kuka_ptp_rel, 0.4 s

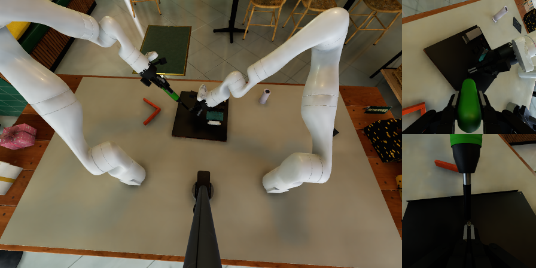R joints -2 59 -54 116 -64 -14 123, 424 73 57, 11 62 -78, 98 -17 0, 2. L joints -32 33 -38 106 -19 54 47, 443 197 191, -10 -57 -82, -58 -64 51, 31. Camera -98 3 805, 45 2 -89, 5 -100 0

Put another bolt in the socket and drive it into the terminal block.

R: PTP_REL {A1 1.18, A2 -1.45, A3 0.79, A4 -0.42, A5 -1.56, A6 1.03, A7 0.05}
R: GRIP(0.0)
L: GRIP(21.7)
